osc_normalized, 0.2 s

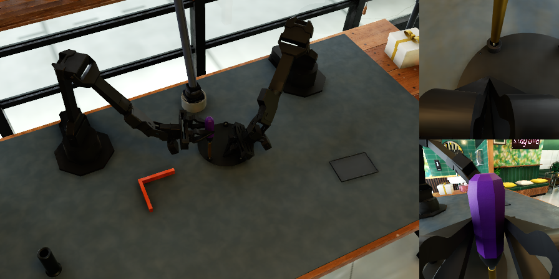R 293 -65 171, 34 93 -12, 94 -34 0, 30. L 311 -9 21, -14 -60 -79, -97 23 0, 0. Camera 1222 -504 1310, -59 28 -76, 43 90 0

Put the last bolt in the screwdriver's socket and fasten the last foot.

[-0.001, 0.001, -0.018, 0.000, 0.000, 0.000, 0.41, 0.000, 0.000, 0.000, 0.000, 0.000, 0.000, 1.00]
